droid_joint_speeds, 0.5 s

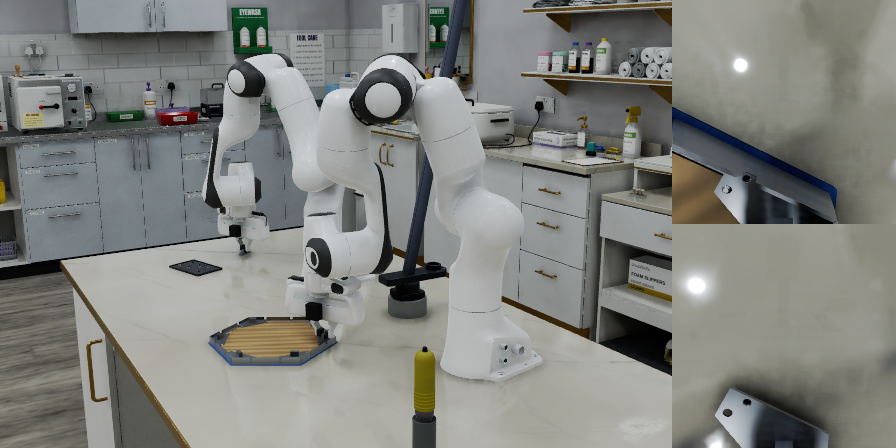R joints -48 23 -20 150 40 12 -132, 157 -754 25, 0 0 -100, -45 89 1, 7. L joints 9 21 29 155 -60 12 -53, 280 78 28, 0 0 -100, -50 86 0, 14. Camera 1062 1658 707, -45 -86 -23, -89 46 -2

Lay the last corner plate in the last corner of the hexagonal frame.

[0.22, -0.20, -0.11, 0.18, -0.21, 0.00, 0.08, 1.00, -0.32, -0.21, 0.40, 0.12, 0.47, 0.06, -0.36, 0.83]
